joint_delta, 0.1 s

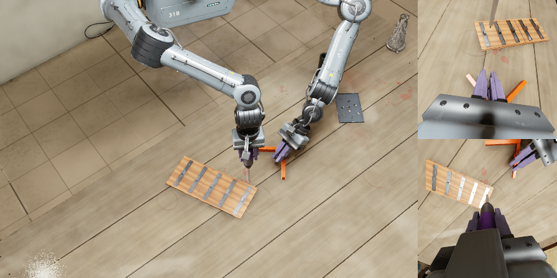R joints 103 -6 -126 71 -58 24 2, 533 29 241, 0 0 -100, 22 98 0, 34. L joints 65 51 -114 92 -10 9 -124, 472 161 75, 24 -66 -71, -94 -35 2, 10. Torso joints 664. Base. Camera 1356 -250 1563, -57 11 -81, 28 96 -7

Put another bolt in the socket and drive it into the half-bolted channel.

R466512546479452462679466 L530551480540437477493501 B500500500
